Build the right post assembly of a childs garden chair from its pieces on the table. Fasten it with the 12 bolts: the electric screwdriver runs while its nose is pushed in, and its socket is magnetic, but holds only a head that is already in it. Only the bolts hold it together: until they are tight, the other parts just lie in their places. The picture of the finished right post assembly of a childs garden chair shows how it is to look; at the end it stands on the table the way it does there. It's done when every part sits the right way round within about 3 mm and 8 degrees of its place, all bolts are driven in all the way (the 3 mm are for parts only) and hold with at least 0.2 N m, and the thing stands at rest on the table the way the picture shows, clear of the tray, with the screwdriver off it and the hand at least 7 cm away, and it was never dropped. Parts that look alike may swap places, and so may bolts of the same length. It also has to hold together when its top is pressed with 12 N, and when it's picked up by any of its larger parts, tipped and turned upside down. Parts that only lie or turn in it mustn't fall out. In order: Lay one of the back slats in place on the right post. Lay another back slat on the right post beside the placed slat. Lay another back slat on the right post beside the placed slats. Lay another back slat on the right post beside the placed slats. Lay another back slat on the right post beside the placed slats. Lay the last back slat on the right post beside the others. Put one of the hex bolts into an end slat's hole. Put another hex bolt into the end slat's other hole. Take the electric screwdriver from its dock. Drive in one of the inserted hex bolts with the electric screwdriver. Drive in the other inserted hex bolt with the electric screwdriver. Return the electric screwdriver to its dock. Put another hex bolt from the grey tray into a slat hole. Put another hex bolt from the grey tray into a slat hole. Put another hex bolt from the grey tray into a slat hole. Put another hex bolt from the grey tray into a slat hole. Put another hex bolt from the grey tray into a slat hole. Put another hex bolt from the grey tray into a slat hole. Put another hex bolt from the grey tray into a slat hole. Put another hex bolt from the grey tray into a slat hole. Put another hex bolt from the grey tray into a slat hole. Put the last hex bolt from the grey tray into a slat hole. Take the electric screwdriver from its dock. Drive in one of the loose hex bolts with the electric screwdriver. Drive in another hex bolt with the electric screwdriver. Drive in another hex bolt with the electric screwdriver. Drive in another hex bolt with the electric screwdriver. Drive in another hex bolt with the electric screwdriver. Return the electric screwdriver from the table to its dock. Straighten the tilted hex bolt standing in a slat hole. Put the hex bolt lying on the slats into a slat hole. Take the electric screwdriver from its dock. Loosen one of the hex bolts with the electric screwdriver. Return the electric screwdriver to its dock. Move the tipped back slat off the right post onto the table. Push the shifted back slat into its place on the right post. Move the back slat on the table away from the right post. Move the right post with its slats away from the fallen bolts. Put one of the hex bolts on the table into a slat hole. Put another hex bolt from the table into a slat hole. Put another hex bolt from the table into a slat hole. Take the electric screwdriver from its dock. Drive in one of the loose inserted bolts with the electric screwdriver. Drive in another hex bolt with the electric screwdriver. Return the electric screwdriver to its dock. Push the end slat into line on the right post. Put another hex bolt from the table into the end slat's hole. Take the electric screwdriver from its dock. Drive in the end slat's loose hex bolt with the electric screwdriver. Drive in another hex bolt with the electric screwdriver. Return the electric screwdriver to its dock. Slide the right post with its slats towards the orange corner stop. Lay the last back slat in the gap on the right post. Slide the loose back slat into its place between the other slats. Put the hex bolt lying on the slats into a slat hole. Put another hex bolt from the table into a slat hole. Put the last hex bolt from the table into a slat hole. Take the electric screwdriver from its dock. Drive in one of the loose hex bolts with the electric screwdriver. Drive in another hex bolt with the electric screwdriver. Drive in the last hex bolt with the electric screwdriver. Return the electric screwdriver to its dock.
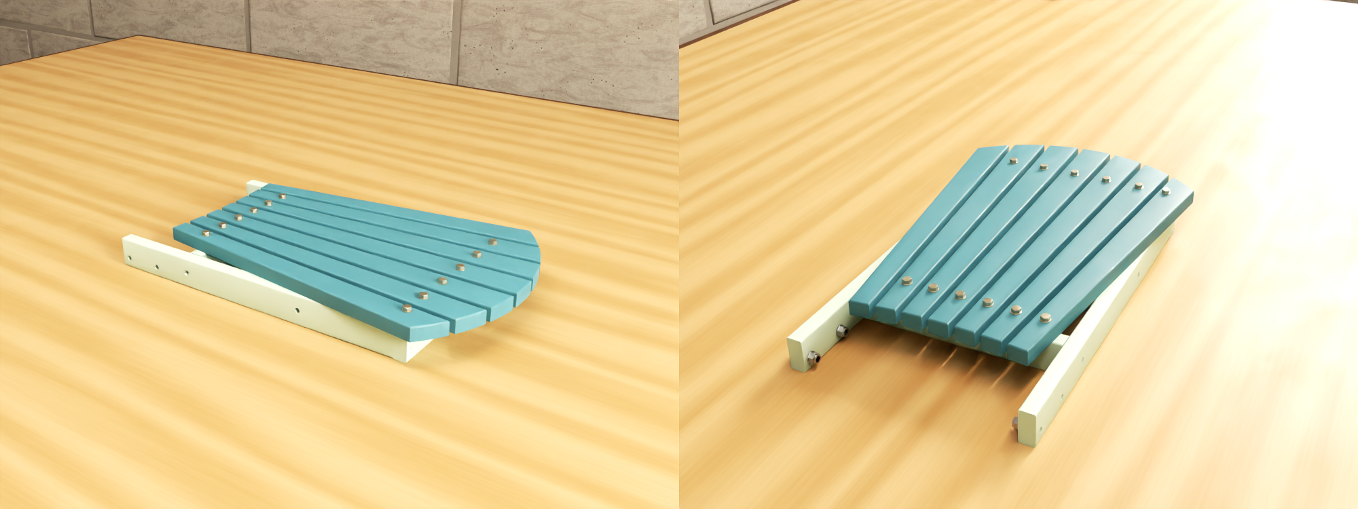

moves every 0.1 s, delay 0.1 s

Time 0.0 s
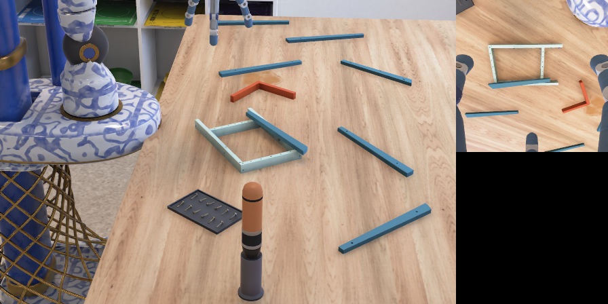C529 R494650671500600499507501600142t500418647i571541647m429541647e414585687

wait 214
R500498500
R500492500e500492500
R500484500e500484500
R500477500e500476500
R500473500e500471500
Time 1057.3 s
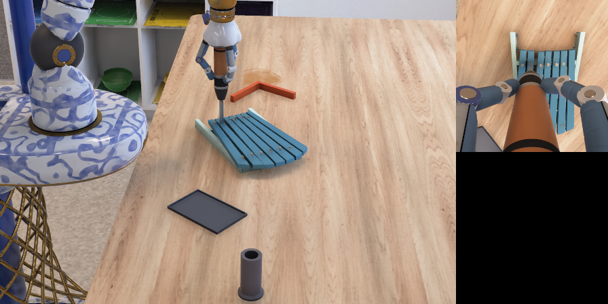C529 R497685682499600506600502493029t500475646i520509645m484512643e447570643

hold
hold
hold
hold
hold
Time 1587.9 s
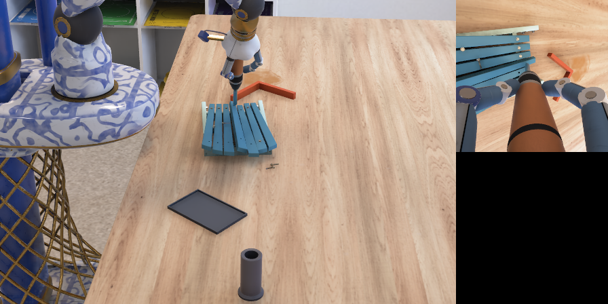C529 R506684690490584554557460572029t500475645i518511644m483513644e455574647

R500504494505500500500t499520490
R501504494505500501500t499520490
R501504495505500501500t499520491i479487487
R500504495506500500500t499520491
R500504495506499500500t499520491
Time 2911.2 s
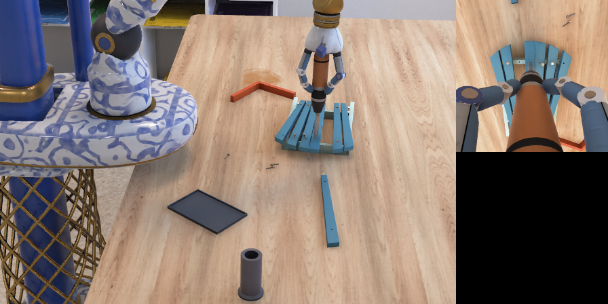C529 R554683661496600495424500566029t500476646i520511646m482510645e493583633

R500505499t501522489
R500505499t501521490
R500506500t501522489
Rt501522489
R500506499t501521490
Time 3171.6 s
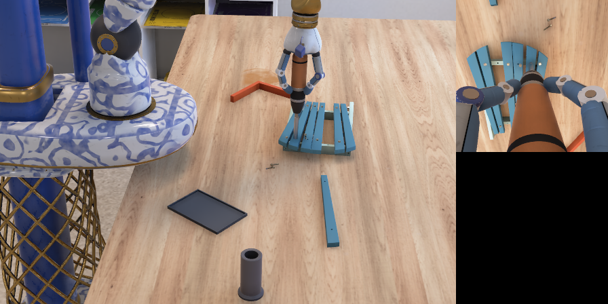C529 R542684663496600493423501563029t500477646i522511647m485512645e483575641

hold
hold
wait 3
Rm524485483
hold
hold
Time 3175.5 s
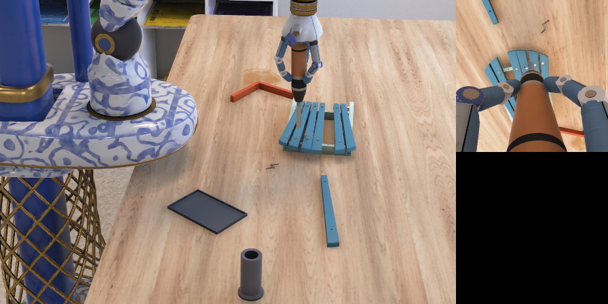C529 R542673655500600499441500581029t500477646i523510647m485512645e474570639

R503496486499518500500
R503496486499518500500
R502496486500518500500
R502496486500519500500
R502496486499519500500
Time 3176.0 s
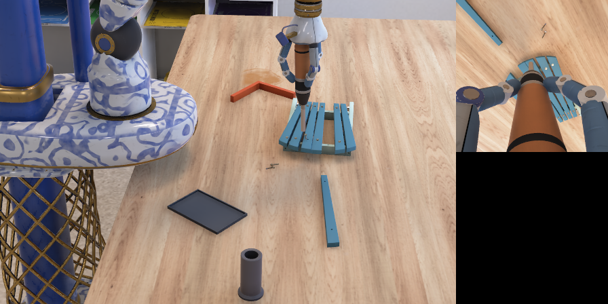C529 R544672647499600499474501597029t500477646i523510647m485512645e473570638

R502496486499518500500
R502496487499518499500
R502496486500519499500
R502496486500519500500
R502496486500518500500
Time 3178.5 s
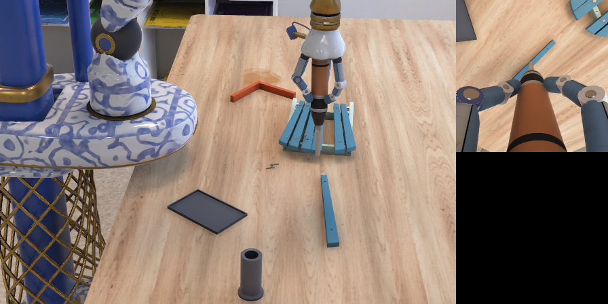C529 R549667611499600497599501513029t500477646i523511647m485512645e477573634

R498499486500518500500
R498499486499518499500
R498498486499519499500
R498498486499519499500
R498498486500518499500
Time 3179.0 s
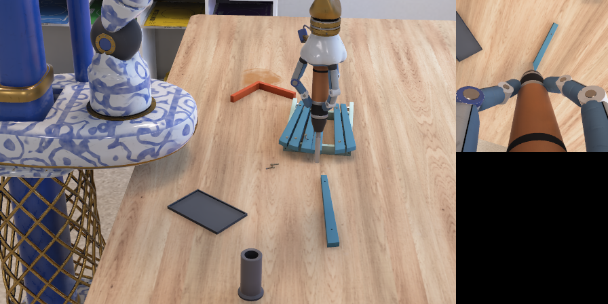C529 R548667603499600497598500479029t500477646i523511647m485512645e478574633

R497498486500518499500
R497498486499518500500
R497499486499519500500
R497499487500519499500
R496498487500518499500
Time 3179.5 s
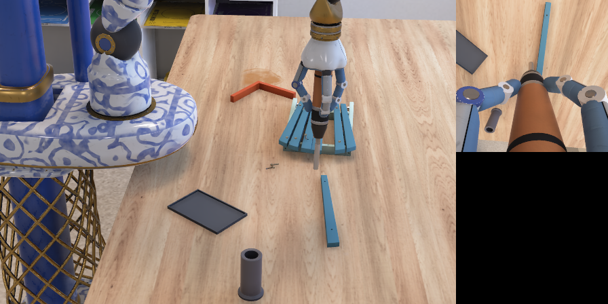C529 R547667596499600496585499448029t500477646i523511647m485512645e480575632

R495498486499518499500
R495498486499518499500
R496498487499519499500
R495498487500519499500
R495499487500518499500
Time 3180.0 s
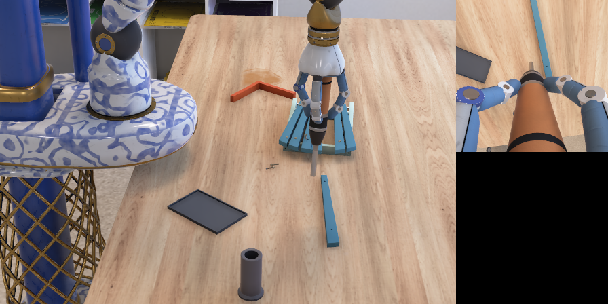C529 R546667589499600496566497425029t500477646i523511647m485512645e480575631

R494499486499518499500
R495499487499518499500
R495499487499519499500
R495499487500519499500
R495498487499518499500
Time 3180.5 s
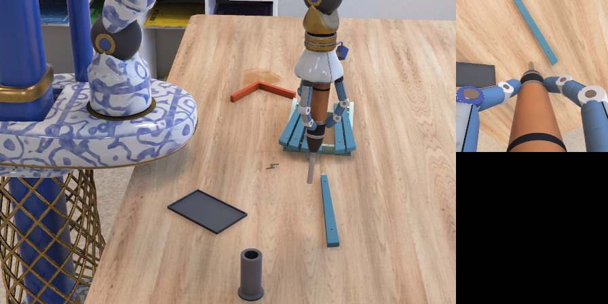C529 R543667581499600496534496406029t500477646i523511647m485512645e482576629

R495498487499518499500
R494498487499519499500
R494499487500519499500
R494499487500518499500
R494498488499518499500
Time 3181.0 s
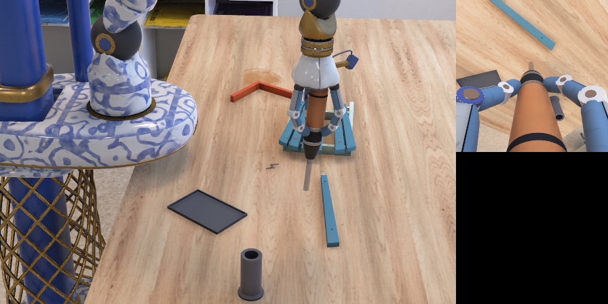C529 R541667575499600495504495400029t500477646i523511647m485512645e483577628

R493498488499518499500
R493498488499518499500
R494499489500516499500
R497499494500510500500
hold
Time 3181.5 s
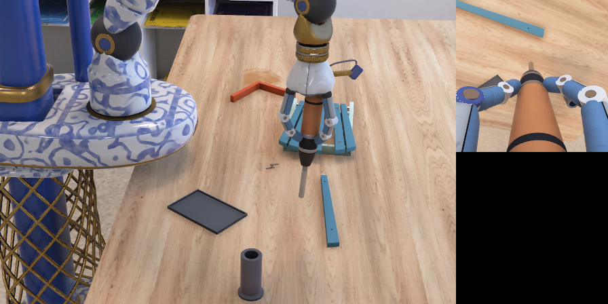C529 R538667568500600495471495405029t500477646i523511647m485512645e484579626

hold
hold
hold
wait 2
R498498497500505499500
R495497492500512499500
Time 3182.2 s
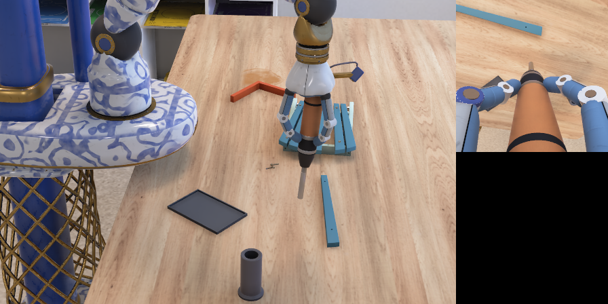C529 R538667568499600495470495405029t500477646i523511647m485512645e484579627

R493497489499517499500
R492497488499518499500
R492498489499518499500
R492499488500519499500
R492499488500519498500
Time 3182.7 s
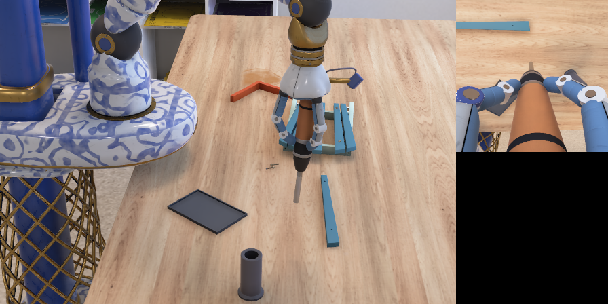C529 R535666563499600494445495417029t500477646i523511647m485512645e485579625

R491498489499518498500
R490498489499518499500
R491498490499519499500
R491499489499519499500
R490498489499518499500
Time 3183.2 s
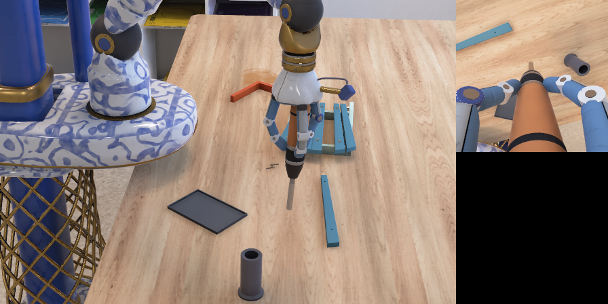C529 R530667556500600494418496443029t500477646i523511647m485512645e486581624

R490498489499518499500
R491498489499518499500
R491499489499519499500
R491499489500519499500
R491498490500518498500
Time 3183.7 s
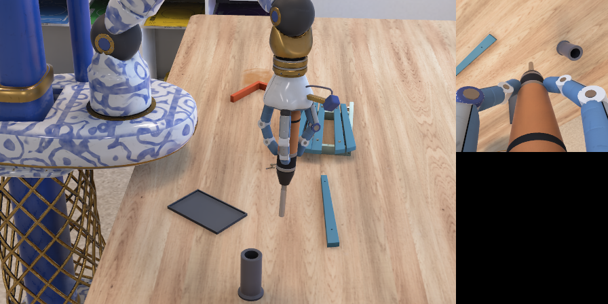C529 R526667550499600493404497474029t500477646i523511647m485512645e487582622

R491498490499518498500
R490498490499518499500
R491499489499518499500
R491499489499519499500
R491499489499519499500
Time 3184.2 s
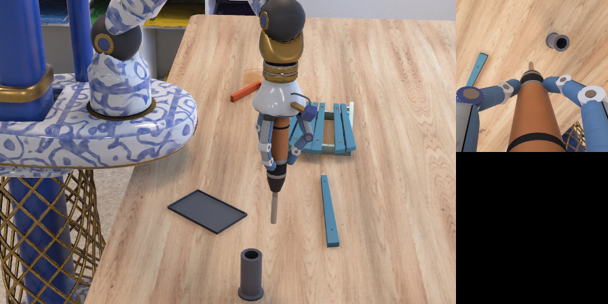C529 R522667544500600492400500507029t500477646i523511647m485512645e488584620

R488499486499514499500
R484499480500508499500
R482499478
R482500478
R485500482499500500500
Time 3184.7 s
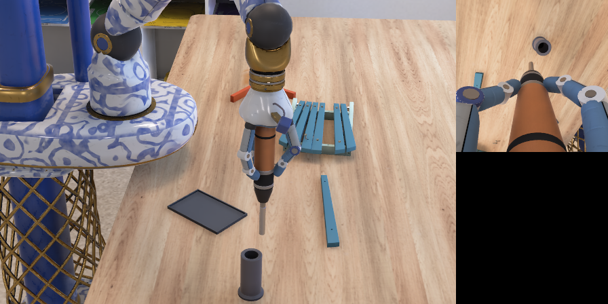C529 R515667535499600492403501524029t500477646i523511647m485512645e488587613

R487499485
R491499490
hold
hold
hold
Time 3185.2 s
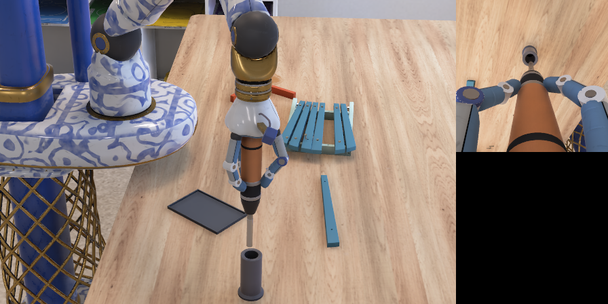C529 R510667529499600492403501524029t500477646i523511647m485512644e487588610

hold
hold
hold
hold
hold
hold
hold
hold
hold
hold
hold
hold
hold
hold
hold
hold
hold
hold
Ri470482482
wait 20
R500499500
R500504496
R501511492501500499500
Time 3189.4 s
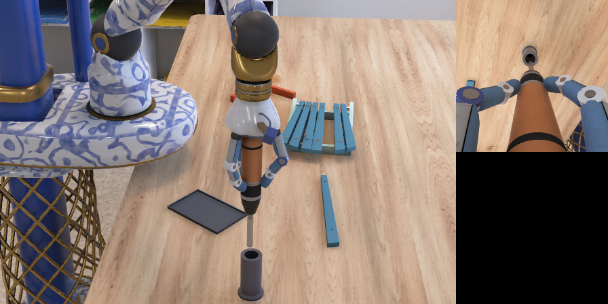C529 R510668528499600492403501524029t500477646i523510647m485512645e487589609

R501519492
R501525497m523485484
R500525500
R500523501i470482481
R500519500
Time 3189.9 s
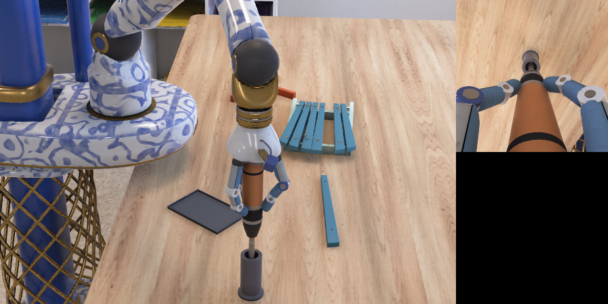C529 R511680526500600493403502524029t500477646i523510647m485512645e490594605

R500516500
R499513500
R499510500
R500505501
hold
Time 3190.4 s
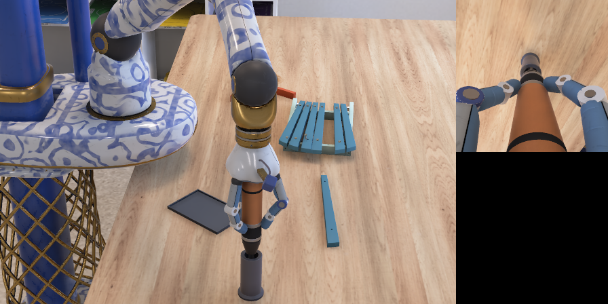C529 R511687526500600493403502524029t500477646i523510647m485512645e491596604

hold
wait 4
R500500500i470483481
R500502500
R500503500
R500503501
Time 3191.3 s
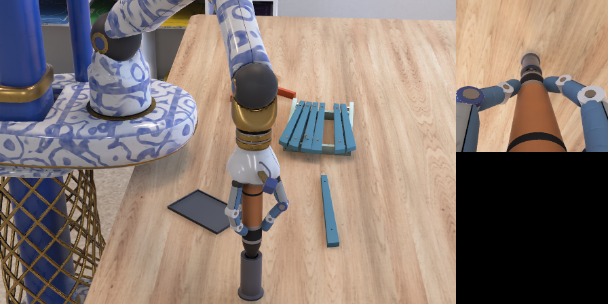C529 R511689526500600493403502524029t500477646i523511647m485512645e491597604

R499503501
R500503500
R500503500
R500502500
R499501500
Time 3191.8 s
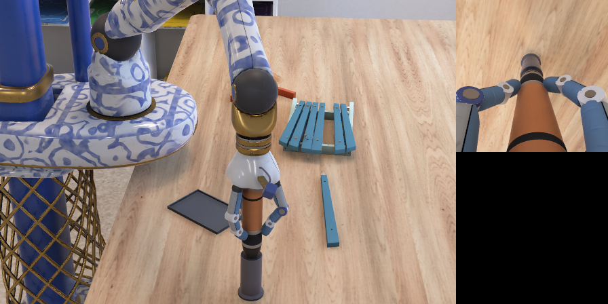C529 R511691526500600493403502524029t500477646i522511647m485512645e492597603

R499500500
R500500500i470482481
R500501500
hold
R500498500
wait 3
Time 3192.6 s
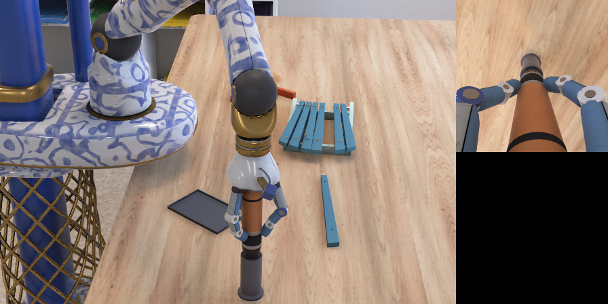C529 R511691526500600493403502524029t500477646i523511647m485512645e492597603

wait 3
R500500500t500521490i472484484m521486486
R500500499t500510496i487492494m510493495
Rt500499500i500500501m500500501
Rt500499500i501500500m499500500
Rt500499500i501500500m499501500
Rt500498499i502501499m499501499
Rt500496499i503502499m498501499
Rt500492500i506504499m490504500
Rt500494501i504504500m489503502
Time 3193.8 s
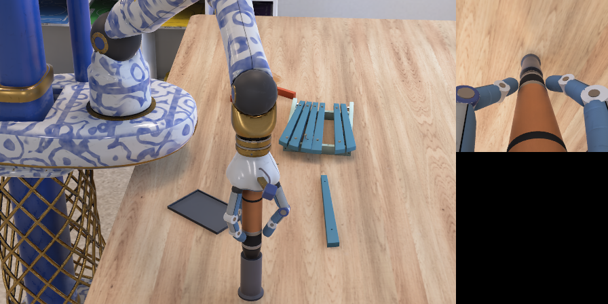C529 R511691526500600493403502524038t500472646i526513647m482514645e492598603

Ri502503500m492502502
Rm496500501
Rt500494500i505504500m493503500
Rt500488500i510506500m489506500
Rt500488500i510506500m489506500
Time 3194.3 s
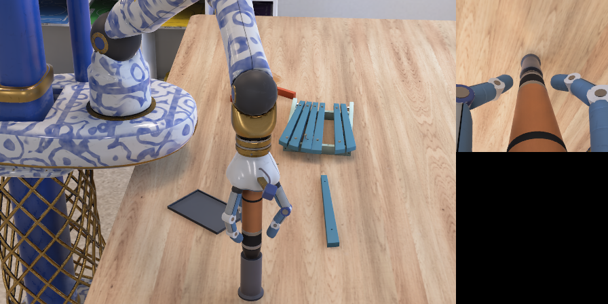C529 R511691526500600493403502524060t500461647i533519647m467519647e492598603

hold
hold
hold
R500494500
R499485500
R499475500
